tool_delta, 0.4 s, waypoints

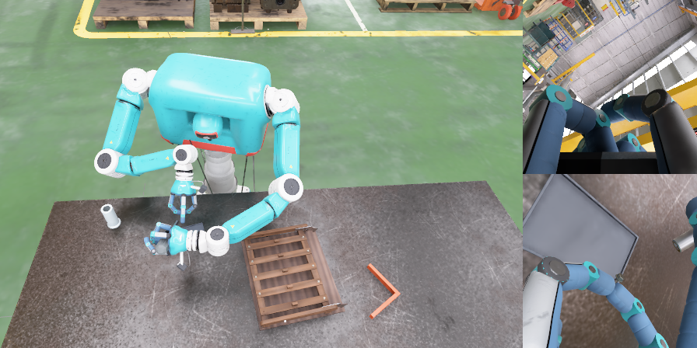R -234 1014 672, -5 75 -66, -98 -18 -13, 0, tips 0 -5 111, 76 0 121, 0 6 111, -75 0 122. L -302 899 506, -100 0 0, 0 18 -98, 0, tips 0 -1 113, 5 0 76, 0 -10 75, -8 0 75. Base. Camera 1105, 3 76 65, 100 -4 0

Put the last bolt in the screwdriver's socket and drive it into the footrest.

R505500504500500502500t500509493i501500500m500483483r500500500 L499500500500501500501t504500500i516497442m505488443r487495442 B500500500
